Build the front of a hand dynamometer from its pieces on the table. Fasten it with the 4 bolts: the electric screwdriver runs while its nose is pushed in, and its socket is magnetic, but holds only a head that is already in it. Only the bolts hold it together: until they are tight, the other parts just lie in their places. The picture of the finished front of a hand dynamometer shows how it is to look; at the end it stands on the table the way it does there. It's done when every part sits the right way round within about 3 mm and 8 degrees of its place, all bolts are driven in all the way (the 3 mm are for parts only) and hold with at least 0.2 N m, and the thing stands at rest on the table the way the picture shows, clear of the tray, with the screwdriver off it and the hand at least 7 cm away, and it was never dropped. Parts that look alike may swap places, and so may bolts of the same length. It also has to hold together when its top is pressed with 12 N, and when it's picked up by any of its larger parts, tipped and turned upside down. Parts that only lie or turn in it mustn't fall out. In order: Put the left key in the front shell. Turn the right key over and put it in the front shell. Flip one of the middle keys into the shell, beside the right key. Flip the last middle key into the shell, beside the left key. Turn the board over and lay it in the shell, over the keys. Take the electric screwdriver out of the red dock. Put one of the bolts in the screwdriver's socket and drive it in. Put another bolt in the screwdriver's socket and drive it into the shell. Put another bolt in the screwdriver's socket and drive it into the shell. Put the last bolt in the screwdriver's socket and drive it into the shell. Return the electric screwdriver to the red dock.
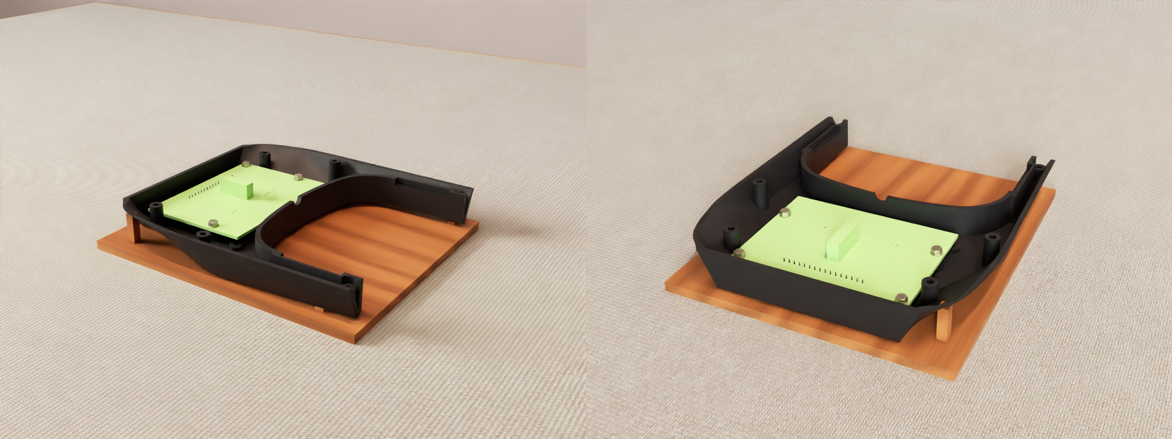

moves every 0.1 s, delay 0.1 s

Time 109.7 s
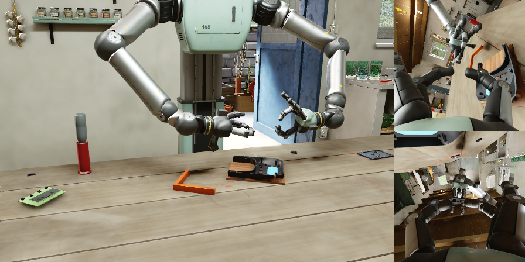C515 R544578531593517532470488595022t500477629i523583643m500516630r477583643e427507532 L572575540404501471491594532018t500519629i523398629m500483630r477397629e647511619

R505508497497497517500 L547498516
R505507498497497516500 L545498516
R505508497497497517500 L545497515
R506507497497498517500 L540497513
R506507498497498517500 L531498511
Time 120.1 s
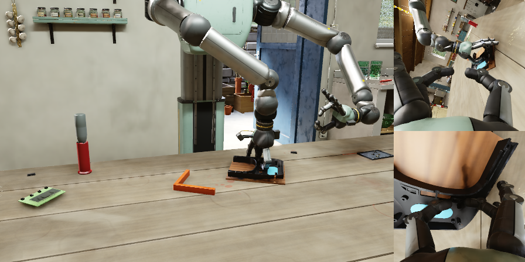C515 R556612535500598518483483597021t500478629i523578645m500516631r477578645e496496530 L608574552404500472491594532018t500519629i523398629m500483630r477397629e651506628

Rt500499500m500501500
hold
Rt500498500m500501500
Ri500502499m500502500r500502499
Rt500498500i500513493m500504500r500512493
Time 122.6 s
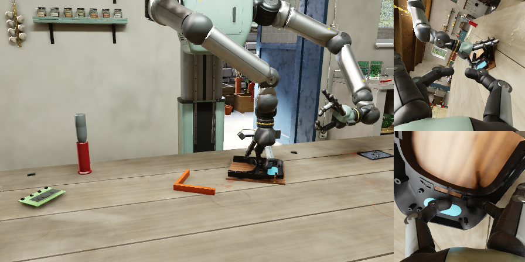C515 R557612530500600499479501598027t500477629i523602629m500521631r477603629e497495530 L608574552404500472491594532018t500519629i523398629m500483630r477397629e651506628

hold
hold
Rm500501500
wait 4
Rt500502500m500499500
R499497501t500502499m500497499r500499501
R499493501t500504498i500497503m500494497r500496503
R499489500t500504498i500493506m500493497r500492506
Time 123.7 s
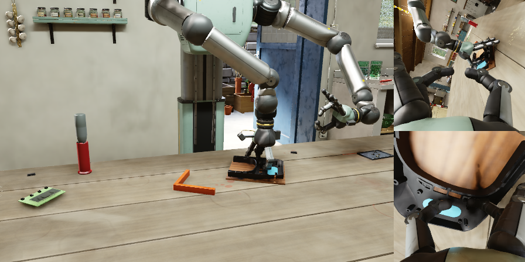C515 R557613530500600499479501598026t500478629i523602629m500521630r477603629e497495530 L608574552404500472491594532018t500519629i523398629m500483630r477397629e651506628

R499486500t500500501i500501499m500501501r500501499
R499483501t500499501
R499482501i500504496
R499488500
hold
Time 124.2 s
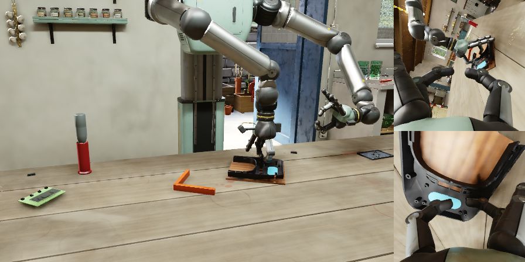C515 R557605530500600499479501598023t500479629i523602630m500519630r477602630e496490528 L608574552404500472491594532018t500519629i523398629m500483630r477397629e651506628

hold
hold
R499499501
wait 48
R499498501 L498499501500500499500t500502499m500498500
R499494501 L498501503500500496500m500497500
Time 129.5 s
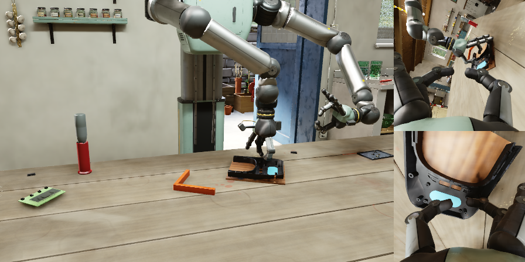C515 R557605530500600499479501598023t500479629i523602629m500520630r477602629e496490528 L608574552404500472491594532018t500519629i523398629m500483630r477397629e651506628

R498488500 L497504505500500491500
R493482500 L496506508501501485500
R487479499 L495509510502501480500t500501500
R479480497 L494511512502501477500e511460497
R472481496 L494512514502502475500
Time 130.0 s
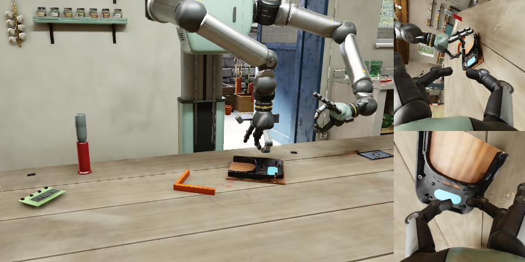C515 R553597530500600499479501598024t500479629i523602629m500520630r477602629e492485525 L607578555407525473515593533023t500521628i523398629m500480630r477397629e655495628

R468483496 L495512514502502474500e506475509
R465484495 L494513515503503474500
R465485495 L493513515503504475500
R465484495 L492513513503504475500
R466484494 L492513513503504475500
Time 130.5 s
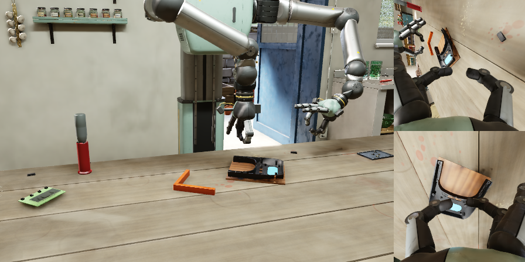C515 R536588527500600499479501598024t500479629i523602629m500520630r477602629e475478519 L604587563427565478556575535024t500521628i523398629m500480630r477397629e658482632

R465484494 L492513513504504474500
R465484495 L492513513504504475500
R465484495 L492514513505505475500
R465485495 L493514513505505475500e496508474
R466486496 L493513512505505476500
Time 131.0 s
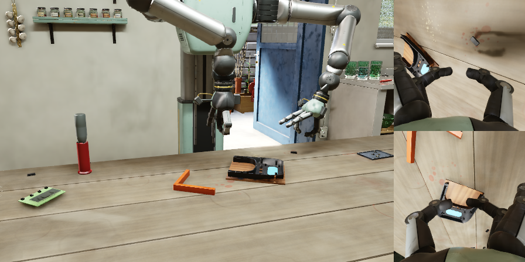C515 R520580524500600499479501598024t500479629i523602629m500520630r477602629e456471518 L602595569459590488584543534024t500521629i523398629m500480630r477397629e658479628

R467486496 L492514512505505477500
R471487496e474488505 L493512510505504479500
R478490497 L494509508504503484500e486510462
R485493498 L496505505502502489500
R492497501 L499503504
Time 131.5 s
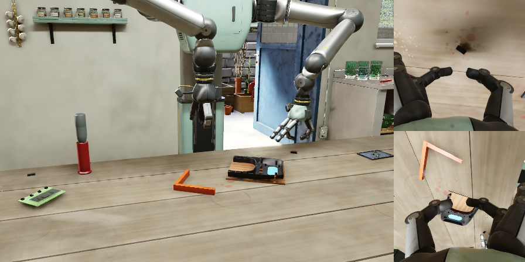C515 R503573521500600499479501598024t500479629i523602629m500520630r477602629e440465520 L599602575497600499596503528024t500521629i523398629m500480630r477397629e653485609

hold
hold
hold
L499499500
hold
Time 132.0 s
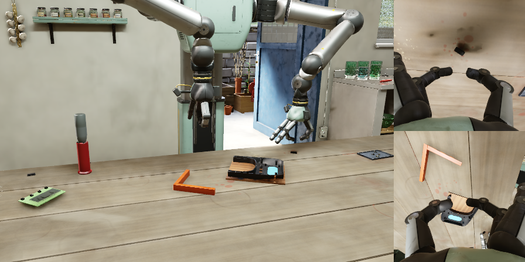C515 R502573521500600499479501598024t500479629i523602629m500520630r477602629e438464520 L599603576500600499596500528024t500521629i523398629m500480630r477397629e652486606

hold
hold
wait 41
L499499501500502500500
L499499501500506499500
L498500501500512499500
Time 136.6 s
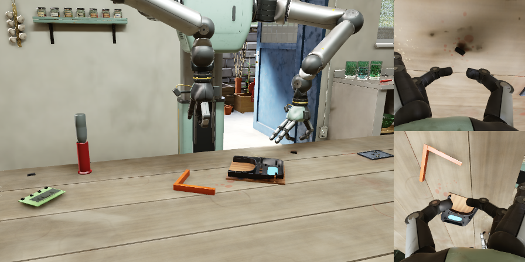C515 R502573521500600499479501598024t500479629i523602629m500520630r477602629e438464520 L599603576500600499597500526024t500521629i523398629m500480630r477397629e652486606

L497500502500518500500
L496499502500521500500
L496499502500523500500
L496499501500525500500
L496499501500526500500
